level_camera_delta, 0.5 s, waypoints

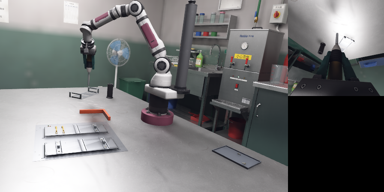R -311 154 1323, -2 87 48, -100 0 -3, 33. Camera 376, 2 22 98, 100 -10 0

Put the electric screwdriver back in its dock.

R595489674502546500467
